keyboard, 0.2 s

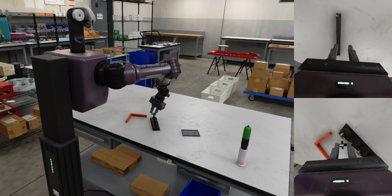R 58 648 1426, -29 93 24, 71 38 -59, 24. L -456 635 1731, 8 100 -5, 98 -7 18, 32. Base. Camera 719, 1 35 94, 100 -2 0

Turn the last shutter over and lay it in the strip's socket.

R> x12 L> a14 f17 w18 i2 q2 j3
